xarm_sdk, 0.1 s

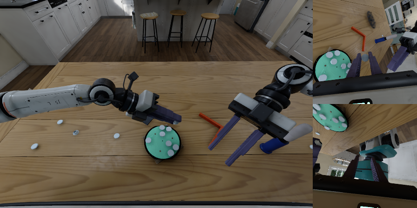R 255 -179 204, -52 62 -58, -77 -64 0, 42. L 387 -68 172, 2 -82 -57, -25 -56 79, 26. Base. Head 0 50. Camera 147 0 547, 64 0 -77, 0 -100 0
right.set_servo_cartesian([254.9, -179.0, 203.6, 179.7, 54.5, -50.3])
right.set_gripper_position(277)
left.set_servo_cartesian([387.2, -67.7, 171.6, 125.8, -12.4, -7.4])
left.set_gripper_position(170)
base.move(0.0, 0.0, 0.0)
head.move(0.0, 50.0)

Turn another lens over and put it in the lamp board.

right.set_servo_cartesian([254.9, -179.0, 203.6, 179.7, 54.4, -50.3])
left.set_servo_cartesian([378.2, -59.4, 150.3, 135.5, -25.5, -22.6])
left.set_gripper_position(151)
base.move(0.1, 0.0, 0.0)
